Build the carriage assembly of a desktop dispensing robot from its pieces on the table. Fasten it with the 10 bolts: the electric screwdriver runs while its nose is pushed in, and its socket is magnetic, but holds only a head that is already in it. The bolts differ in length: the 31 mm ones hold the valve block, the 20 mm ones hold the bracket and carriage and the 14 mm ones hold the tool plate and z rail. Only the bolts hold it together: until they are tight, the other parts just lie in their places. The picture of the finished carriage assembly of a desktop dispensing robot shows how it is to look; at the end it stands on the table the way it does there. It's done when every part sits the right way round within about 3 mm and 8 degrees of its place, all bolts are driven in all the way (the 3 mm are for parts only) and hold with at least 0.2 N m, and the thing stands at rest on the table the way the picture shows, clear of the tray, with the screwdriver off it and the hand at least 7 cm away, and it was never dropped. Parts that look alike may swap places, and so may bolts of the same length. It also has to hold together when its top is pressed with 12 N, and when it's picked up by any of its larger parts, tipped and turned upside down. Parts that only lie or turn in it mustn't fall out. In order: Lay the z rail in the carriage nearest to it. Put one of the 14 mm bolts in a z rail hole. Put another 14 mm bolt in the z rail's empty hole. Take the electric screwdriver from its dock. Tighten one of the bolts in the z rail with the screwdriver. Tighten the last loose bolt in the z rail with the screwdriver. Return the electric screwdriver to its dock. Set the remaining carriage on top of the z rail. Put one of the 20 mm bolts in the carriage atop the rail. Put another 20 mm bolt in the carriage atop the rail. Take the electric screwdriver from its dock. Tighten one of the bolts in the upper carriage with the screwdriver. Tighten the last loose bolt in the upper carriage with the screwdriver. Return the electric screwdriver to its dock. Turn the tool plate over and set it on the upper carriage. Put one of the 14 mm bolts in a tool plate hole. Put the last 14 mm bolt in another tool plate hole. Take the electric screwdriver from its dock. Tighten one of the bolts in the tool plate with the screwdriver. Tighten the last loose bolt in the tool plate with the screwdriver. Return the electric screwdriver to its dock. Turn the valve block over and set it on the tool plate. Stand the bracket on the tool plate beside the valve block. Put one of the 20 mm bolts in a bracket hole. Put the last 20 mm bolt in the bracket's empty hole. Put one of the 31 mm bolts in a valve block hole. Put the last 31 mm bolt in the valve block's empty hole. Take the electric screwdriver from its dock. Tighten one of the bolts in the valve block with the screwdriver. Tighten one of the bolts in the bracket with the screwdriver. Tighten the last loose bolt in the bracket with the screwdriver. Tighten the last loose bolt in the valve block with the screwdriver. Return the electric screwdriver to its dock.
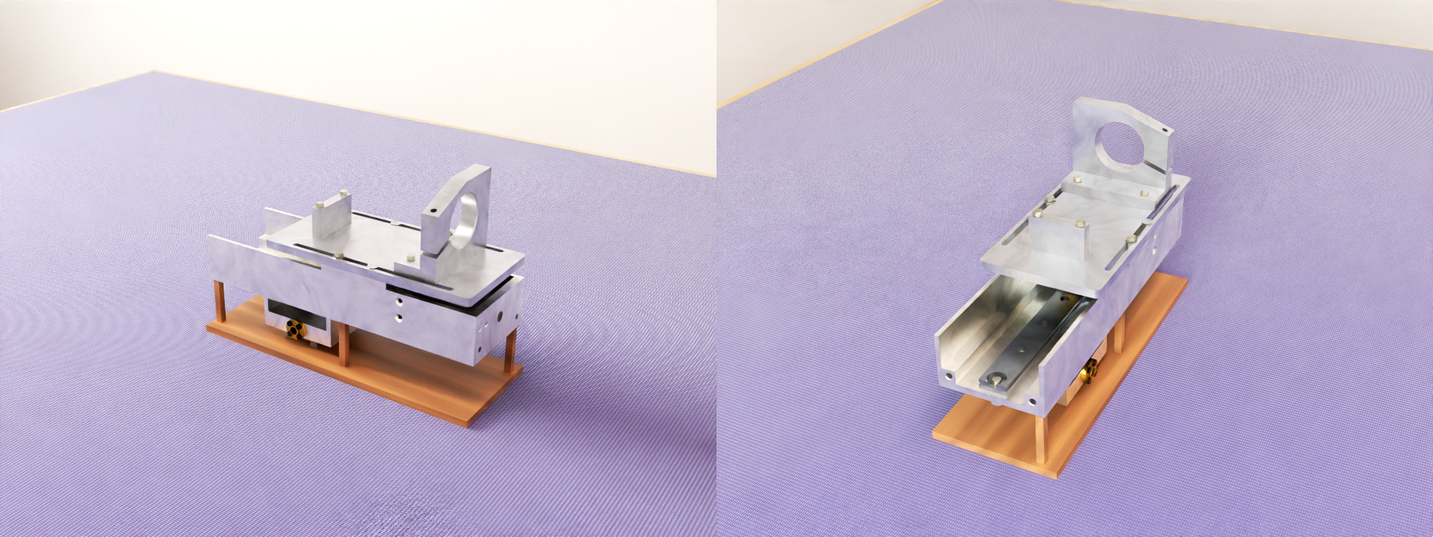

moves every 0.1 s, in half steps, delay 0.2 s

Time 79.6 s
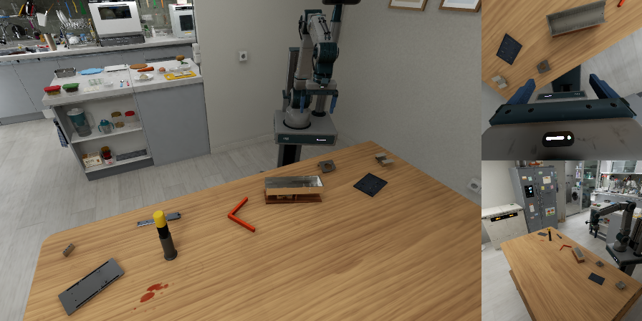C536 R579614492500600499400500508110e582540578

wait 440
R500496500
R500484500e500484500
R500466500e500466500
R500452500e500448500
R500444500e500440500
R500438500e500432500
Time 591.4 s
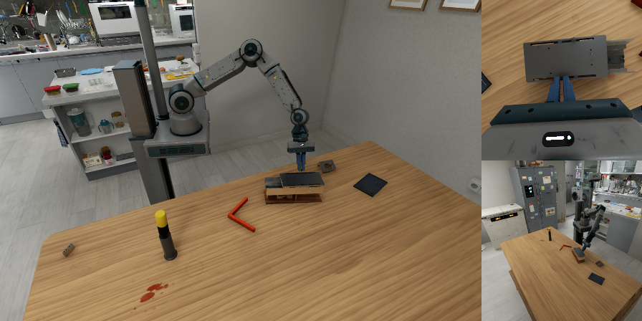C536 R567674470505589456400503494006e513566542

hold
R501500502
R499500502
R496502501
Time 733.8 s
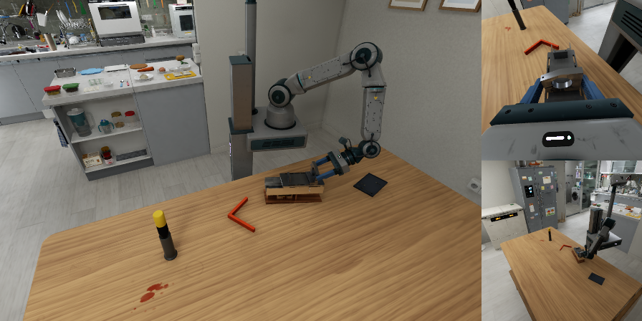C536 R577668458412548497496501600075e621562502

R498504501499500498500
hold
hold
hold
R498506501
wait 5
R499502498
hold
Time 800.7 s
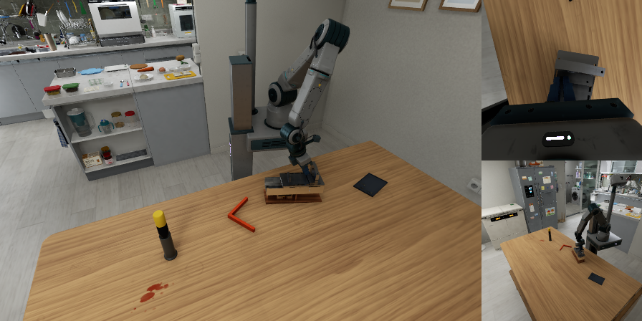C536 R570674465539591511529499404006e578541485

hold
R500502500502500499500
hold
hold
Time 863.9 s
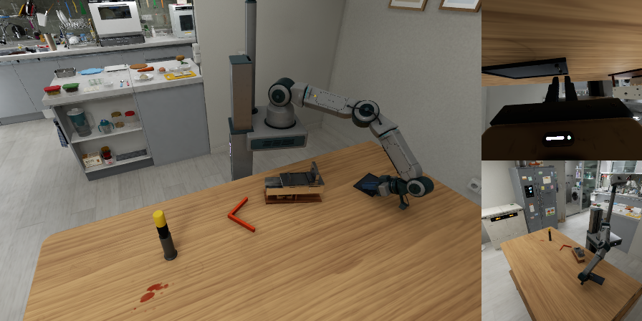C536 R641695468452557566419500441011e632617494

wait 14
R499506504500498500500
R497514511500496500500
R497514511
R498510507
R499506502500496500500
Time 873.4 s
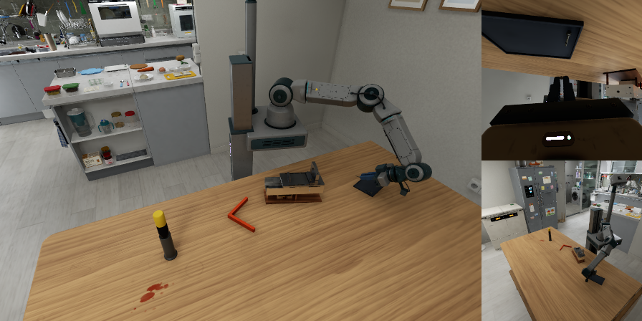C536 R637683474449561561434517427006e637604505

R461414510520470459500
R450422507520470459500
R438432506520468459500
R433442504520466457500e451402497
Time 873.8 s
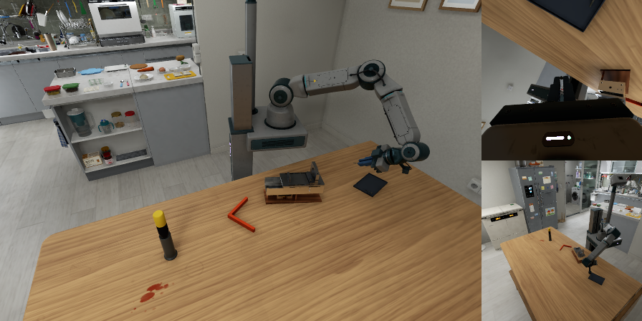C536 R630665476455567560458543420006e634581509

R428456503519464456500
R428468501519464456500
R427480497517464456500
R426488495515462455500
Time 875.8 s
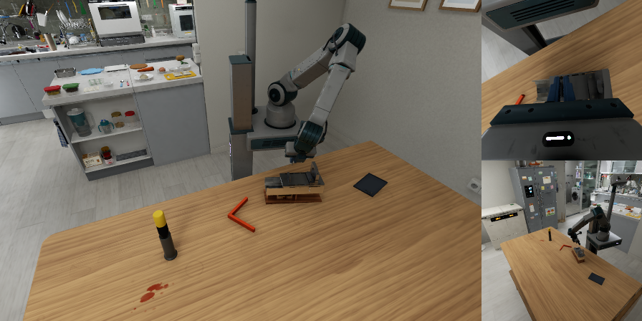C536 R552657462494586551600506503006e594545488

R498518501
hold
hold
hold
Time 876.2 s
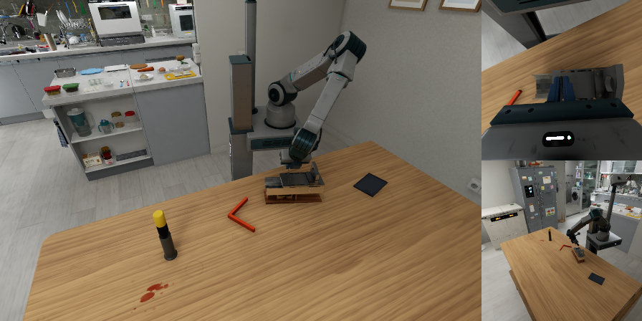C536 R550662460494586551600503507006e593550482

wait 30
R500502500
R499504498
R499504496
R501504496
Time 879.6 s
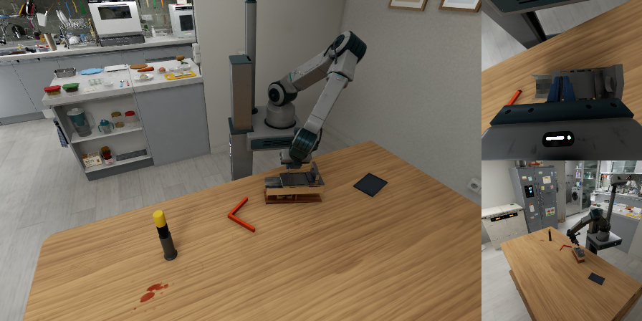C536 R550662460494586551600503507006e593550482

R501504498
R499504498
R500502500
R502502499
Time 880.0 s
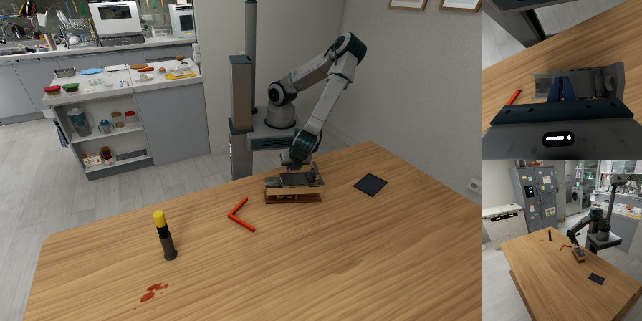C536 R550663460494586551600503507006e593551481

hold
R501500502
R497500503
R496500501
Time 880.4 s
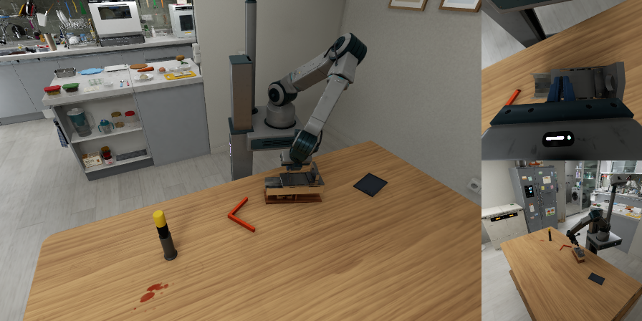C536 R550663459494586551600503507006e594552481

hold
R499500496
R499502496
R501502498
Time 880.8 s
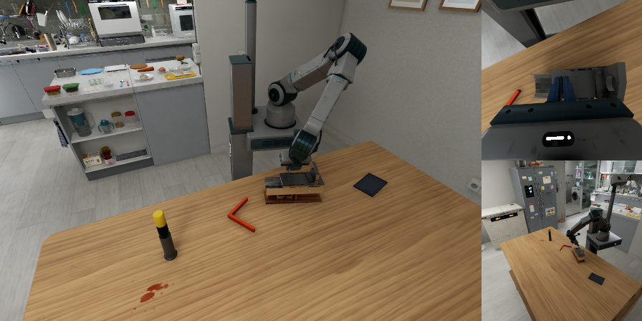C536 R550663460494586551600503507006e593552481

R504502499
R504500501
R501502504
R499502504
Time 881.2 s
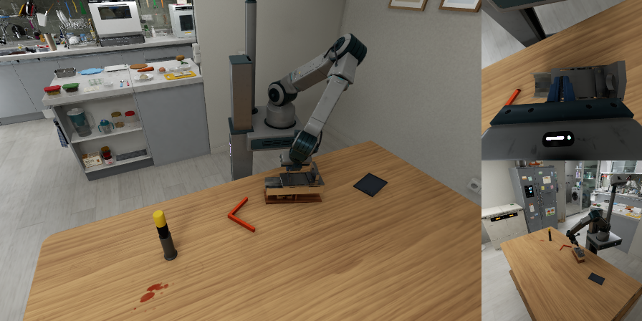C536 R550664459494586551600503507006e593552481

hold
R498502501
R498500499
hold
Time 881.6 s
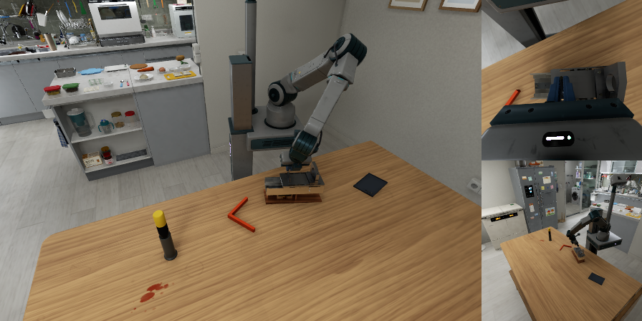C536 R550664460494586551600503507006e594552481

hold
hold
hold
Re525518501
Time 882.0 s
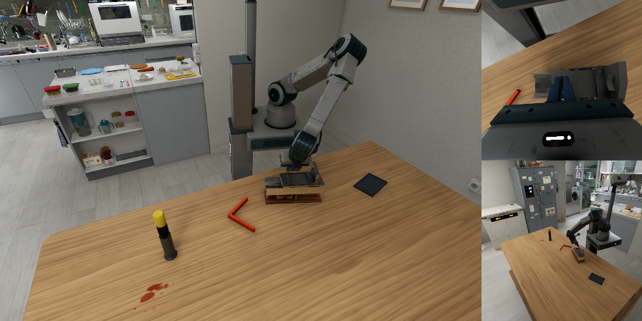C536 R550664460494586551600503507006e593552481

hold
hold
hold
R500500500
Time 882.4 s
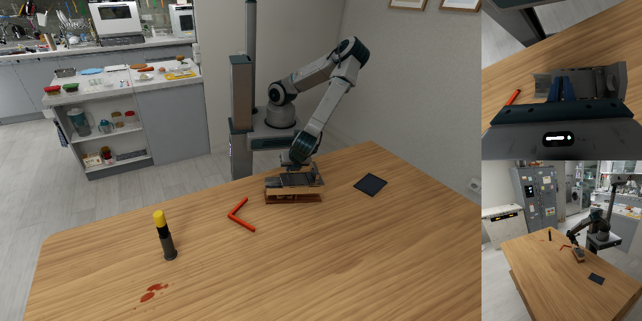C536 R550664459494586551600503507006e597554481

hold
hold
R498502501
hold
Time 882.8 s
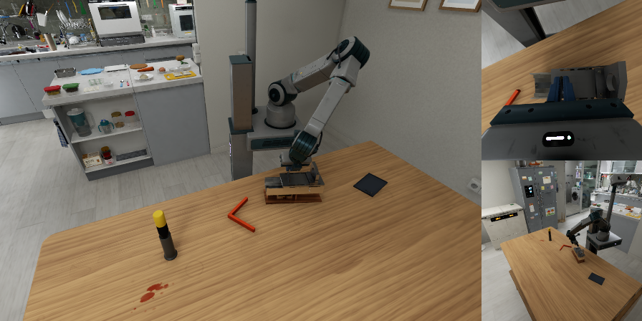C536 R550664459494586551600503507006e597554481

hold
R502500499
hold
hold
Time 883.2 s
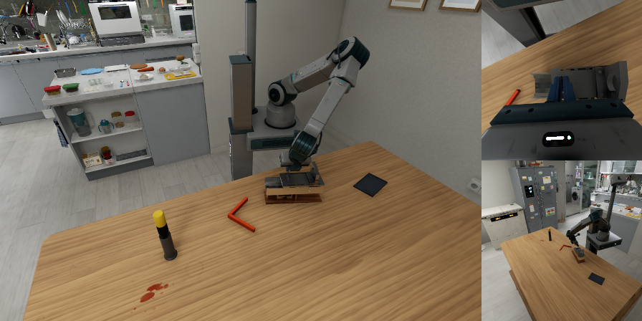C536 R550664459494586551600503507006e597555481

R500502500
hold
hold
hold
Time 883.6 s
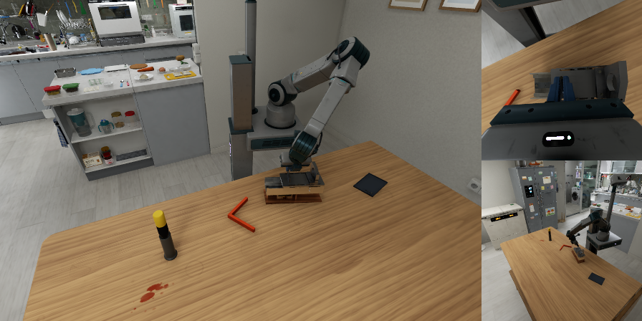C536 R550665459494586551600503507006e597555481

hold
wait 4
Re506506500
hold
hold
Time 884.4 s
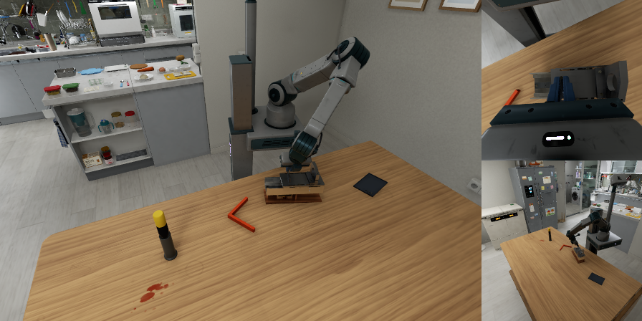C536 R550665459494586551600503507006e597555481

hold
hold
hold
hold
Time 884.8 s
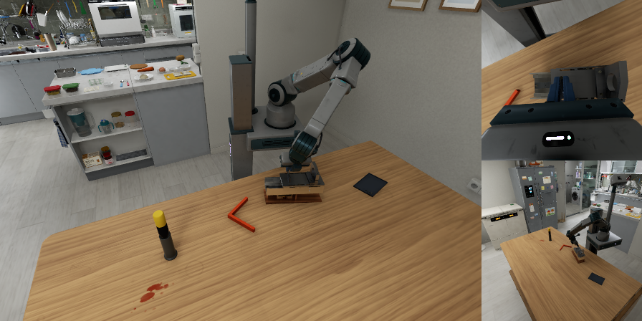C536 R550665459494586551600503507006e598555481

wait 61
R500504500
R500510500
R498516501
R498516501
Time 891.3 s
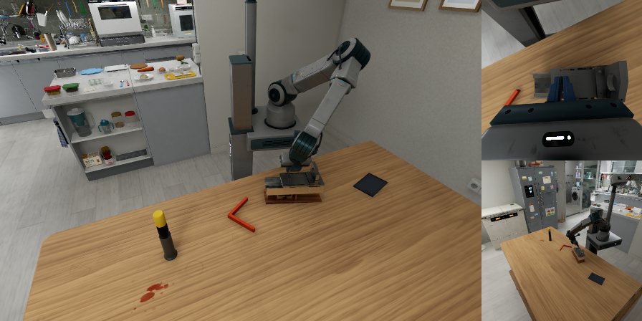C536 R550665459494586551600503507006e598556480

R500514500
R500514500500500500514
R500512500500500500505
hold
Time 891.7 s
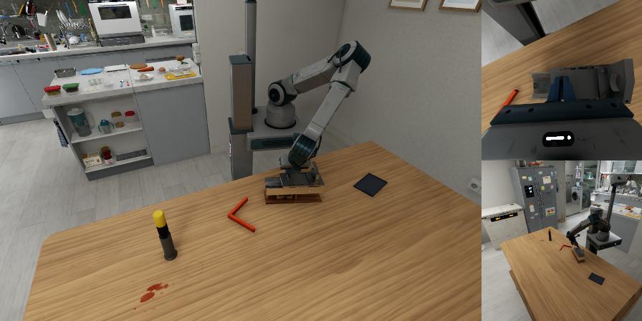C536 R550668459494586551600503507006e598558479

hold
hold
R500492500
R501482502
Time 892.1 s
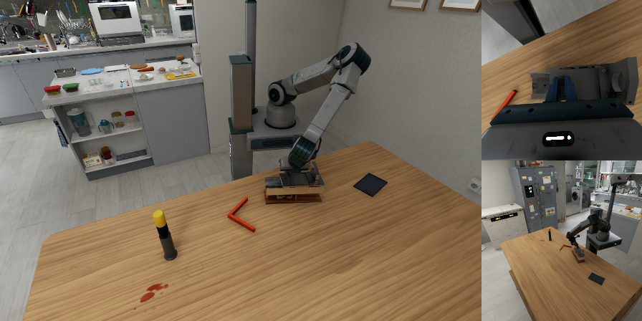C536 R550670459494586551600503507011e598559478

R500468508
R499458519
R498456540
R498462563
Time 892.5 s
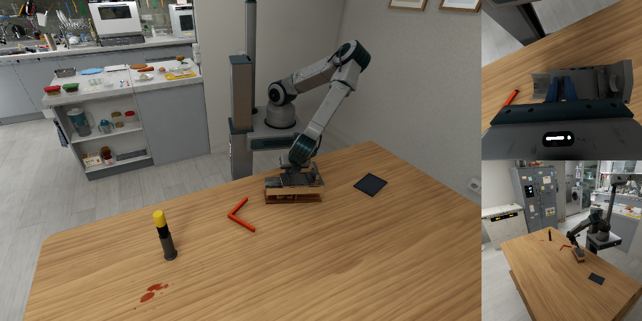C536 R550666460494586551600503507011e598556480

R500478568
R500494562
R499510544
R499518525
